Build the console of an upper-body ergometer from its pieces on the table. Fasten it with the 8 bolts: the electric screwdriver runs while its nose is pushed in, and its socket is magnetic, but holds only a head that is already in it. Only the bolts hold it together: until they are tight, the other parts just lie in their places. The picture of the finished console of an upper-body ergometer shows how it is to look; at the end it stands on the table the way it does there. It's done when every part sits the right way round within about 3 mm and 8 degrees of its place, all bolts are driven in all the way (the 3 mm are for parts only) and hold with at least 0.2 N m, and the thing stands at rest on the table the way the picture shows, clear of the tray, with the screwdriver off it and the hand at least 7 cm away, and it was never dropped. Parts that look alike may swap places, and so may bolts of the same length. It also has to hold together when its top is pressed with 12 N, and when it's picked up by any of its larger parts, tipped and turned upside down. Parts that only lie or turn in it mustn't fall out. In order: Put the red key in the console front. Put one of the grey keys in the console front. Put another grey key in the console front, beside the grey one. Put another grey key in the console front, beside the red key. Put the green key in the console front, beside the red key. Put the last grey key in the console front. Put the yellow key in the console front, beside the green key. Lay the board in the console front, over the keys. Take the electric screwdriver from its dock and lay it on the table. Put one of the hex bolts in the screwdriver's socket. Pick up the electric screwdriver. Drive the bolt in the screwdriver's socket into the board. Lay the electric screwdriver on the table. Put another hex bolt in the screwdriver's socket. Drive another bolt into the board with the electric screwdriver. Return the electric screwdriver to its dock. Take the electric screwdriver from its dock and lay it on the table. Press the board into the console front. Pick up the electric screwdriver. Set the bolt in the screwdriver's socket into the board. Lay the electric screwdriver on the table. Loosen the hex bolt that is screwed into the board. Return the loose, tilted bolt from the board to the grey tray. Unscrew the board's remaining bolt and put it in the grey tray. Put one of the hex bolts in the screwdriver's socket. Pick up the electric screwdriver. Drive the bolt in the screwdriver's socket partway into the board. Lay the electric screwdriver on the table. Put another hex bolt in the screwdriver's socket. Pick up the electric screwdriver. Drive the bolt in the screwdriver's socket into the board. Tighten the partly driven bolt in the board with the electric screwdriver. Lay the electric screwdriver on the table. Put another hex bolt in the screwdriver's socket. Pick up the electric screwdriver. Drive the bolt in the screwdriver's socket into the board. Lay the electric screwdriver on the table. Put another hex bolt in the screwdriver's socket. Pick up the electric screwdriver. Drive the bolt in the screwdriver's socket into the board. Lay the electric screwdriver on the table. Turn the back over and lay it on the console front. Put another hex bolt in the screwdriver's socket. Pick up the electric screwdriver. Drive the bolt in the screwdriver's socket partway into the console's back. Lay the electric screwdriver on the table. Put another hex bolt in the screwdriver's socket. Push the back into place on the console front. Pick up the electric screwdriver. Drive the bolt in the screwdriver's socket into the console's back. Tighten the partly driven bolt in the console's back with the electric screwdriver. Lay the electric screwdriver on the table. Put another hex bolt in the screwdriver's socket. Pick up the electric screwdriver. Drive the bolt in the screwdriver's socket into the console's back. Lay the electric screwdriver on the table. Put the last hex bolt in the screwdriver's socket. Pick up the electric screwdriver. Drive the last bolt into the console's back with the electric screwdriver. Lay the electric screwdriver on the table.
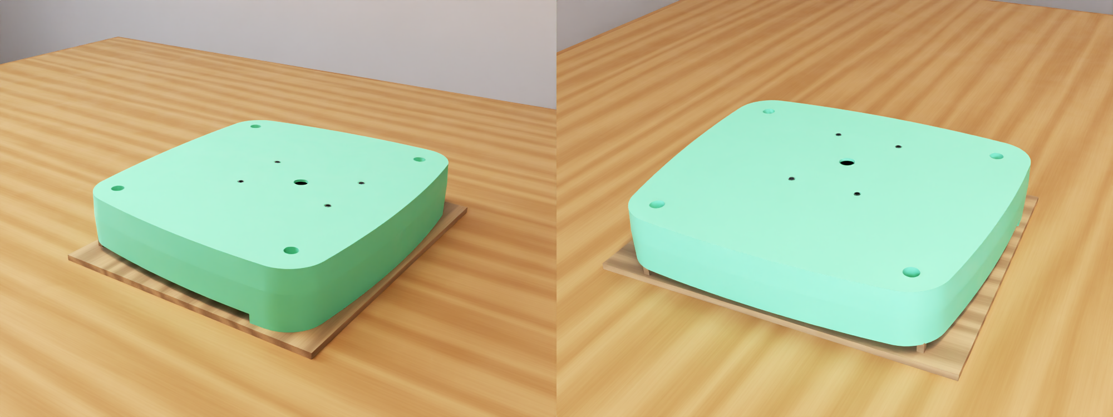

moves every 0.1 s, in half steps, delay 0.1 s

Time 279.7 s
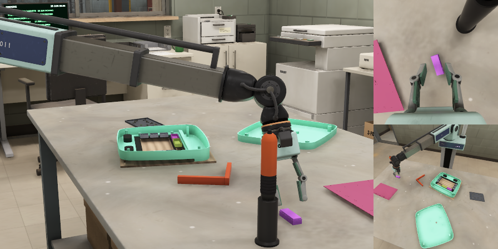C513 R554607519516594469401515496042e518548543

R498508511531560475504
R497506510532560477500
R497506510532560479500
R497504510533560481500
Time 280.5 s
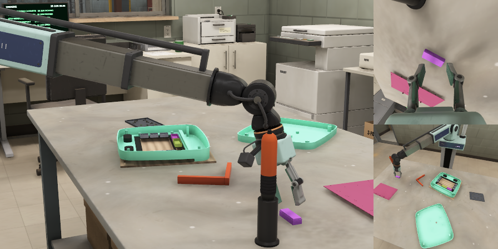C513 R552609523526596491432525570049e512548536

R498500507535562486504
R498500507536562488500
R499500509537560490500
R501498508537560490500
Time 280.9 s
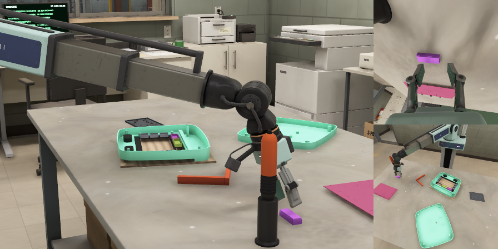C513 R552610524531595500460513591053e509549533

R500498506538560492504
R500498504538560494500
R499498503538558494500
R499498503539558495500
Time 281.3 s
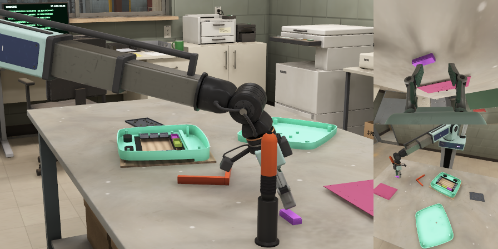C513 R551610526538592510500490599057e505550530

R499496503541558495503
R499498503542558497500
R498498501542558497500
R498500501542558498500
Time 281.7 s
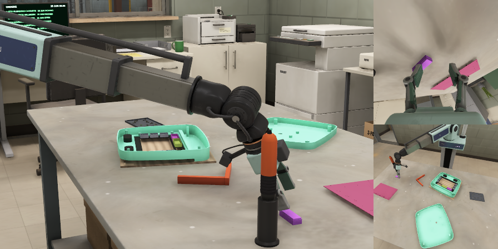C513 R551609527545588517533466588060e502551527

R499500498543556500504
R499498498543556500500
R499498498546556501500
R499498498546556501500
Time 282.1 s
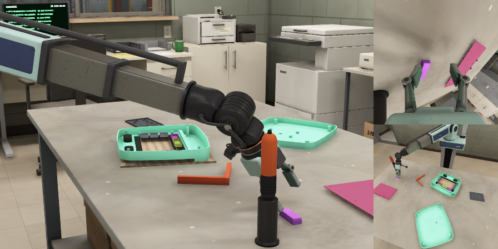C513 R551609528551583522559447560064e499553524

R499498496546554501503
R498498494546554503500
R498498494546552503500
R499498492547552505500
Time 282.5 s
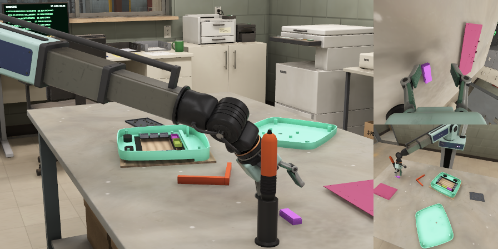C513 R551608528558577526574437521067e495555521

R499500492549552504504
R498500490549552504500
R498498490550552506500
R497498488550550506500
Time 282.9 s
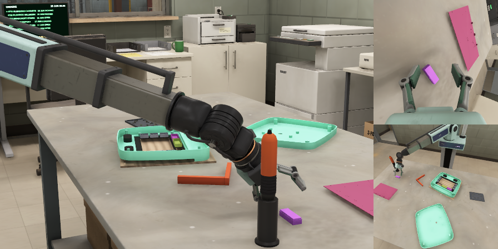C513 R551608527564571529577439479072e492558519

R497498488550550506500
R497500486552550506500
R497500486552548507505
R498500484552548507500
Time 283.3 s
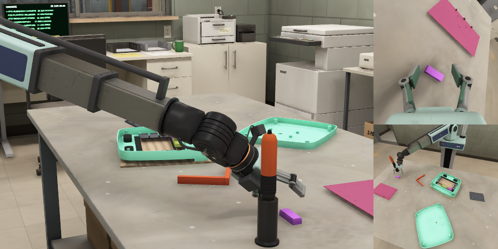C513 R551607525570565529566455440071e489560516

R498500484552546507500
R497500486550546506496
R497500488545538506500
R496500491534530504500
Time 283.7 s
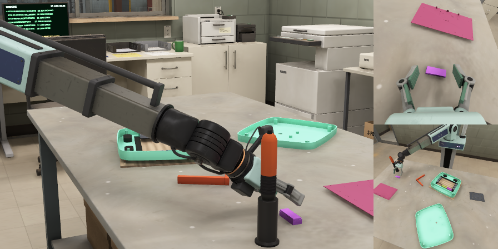C513 R551606522575560528547482414076e486563514

R499500492522520502500
hold
R499500498
hold
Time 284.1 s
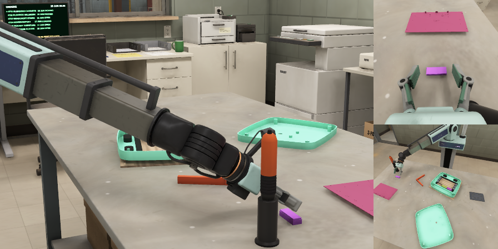C513 R551606521578557527534498406074e484565513

hold
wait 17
R503506501
R505518502500502500500
R507528502
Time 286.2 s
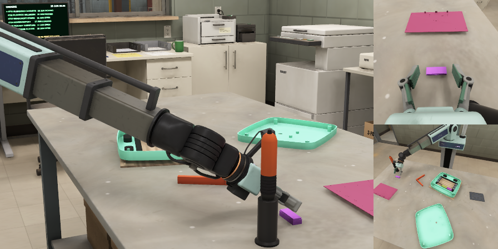C513 R551606521578557527534498406074e484565513

R509534501500504500500
R506534500
R503532501500502500460
R501524502500500500460
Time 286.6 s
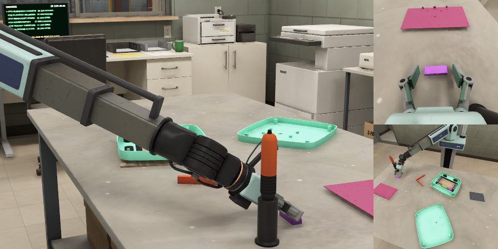C513 R553612521578557525532498405074e485569514

R500512500500500500460
hold
R500502500500500500460
R500502500500500500490
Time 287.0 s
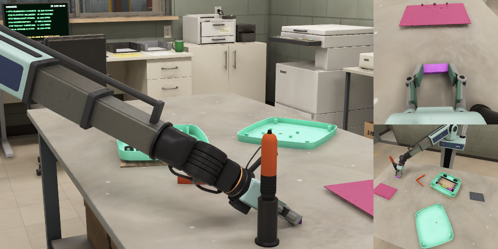C513 R553614521579557525532498405057e485572514

R500502500500500500490
R500502500500500500490
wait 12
R501500502499500503500
R503498501494500517500
R505492502487500537500
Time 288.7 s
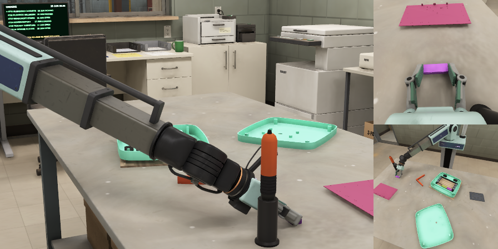C513 R553614521578557525532498405056e485572514

R507490502482500554500
R506488500480502559500
R506490498479502562500
R508492499477502563500
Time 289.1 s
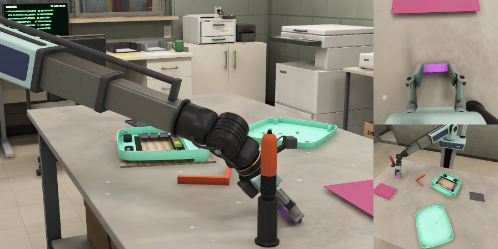C513 R553613522561577520533498406056e495561517

R508492499477502563500
R509494501477502563500
R508496499479502562500
R509498501479502562500
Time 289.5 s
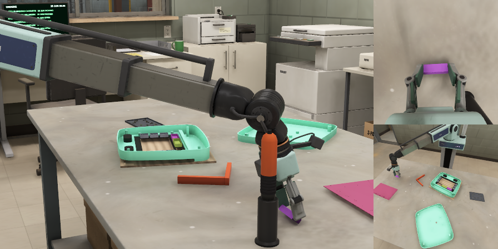C513 R554613522528596508534498406056e514552523

R508500503480500564500
R508504505480500564500
R508506503480500564500
R508506503480500564500
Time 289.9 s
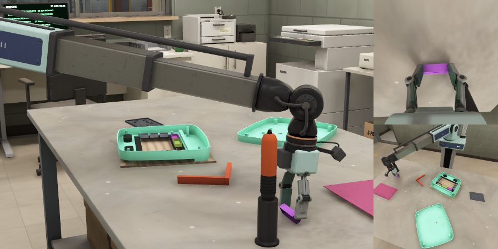C513 R554614522487599494534499406056e535550529

R506510504480500564500
R506512504479500562500
R505510502484500547500
R503508503
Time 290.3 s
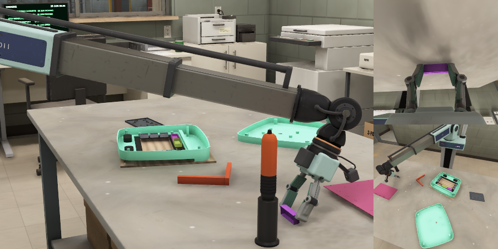C513 R554615522452586482534499406056e556558535

R501504502
hold
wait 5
R500504500502500499515
R500504500502500499514
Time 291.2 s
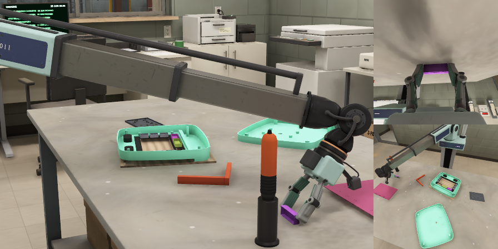C513 R554615522446582480534499406056e562562537

hold
R500502500
R497498499502500495500
R492494497508500477500
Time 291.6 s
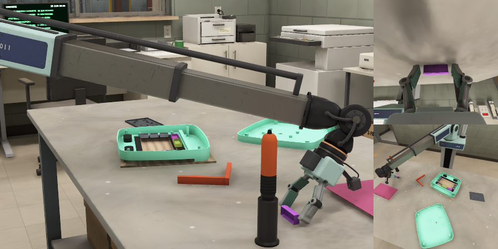C513 R554616522447582480534500406070e562562536

R489490494514500458500
R487488494519500445500
R490488497521498438500
R492492497521498438500
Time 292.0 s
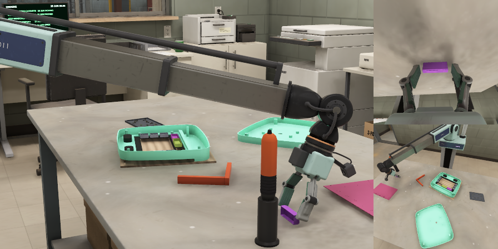C513 R553614521468594488534499406070e551555533

R492492497521500438500
R492496497521500438500
R493498498520500436500
R493500498520498436500
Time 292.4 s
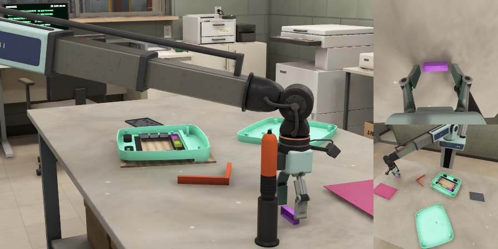C513 R553613521504600500534499406070e530550527

R493502498520498436500
R494506500523498437500
R494508500523500437500
R494510500523500437500
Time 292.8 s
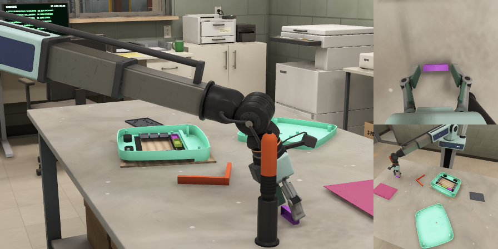C513 R553613521540591513534498406071e509553521

R493512498520500436500
R493514498520500436500
R495514498518500441500
R497510497513500461500
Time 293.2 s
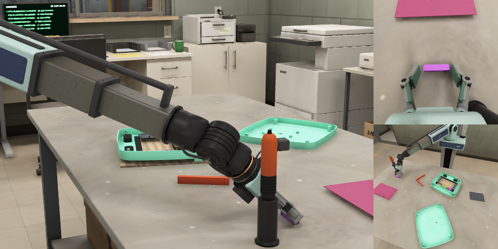C513 R552614521570568523533498406070e491564516

hold
R500502500502500493500
hold
hold
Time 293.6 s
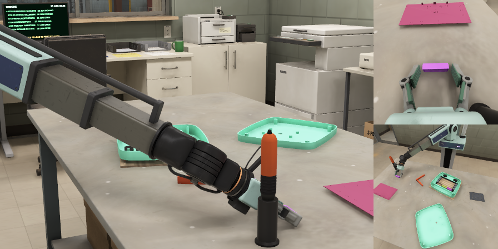C513 R552614521578557525532497405070e485572514

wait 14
R500500500500500500460
R500500500500500500460
R500500500500500500460
R500500500500500500460
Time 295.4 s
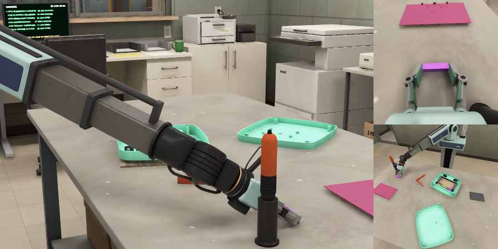C513 R552614521578557525532497405057e485572514

R500502500500500500490
R500500500500500500490
R500500500500500500490
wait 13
R500498500496500512500
R503494501490500534500
R504492500484500551500
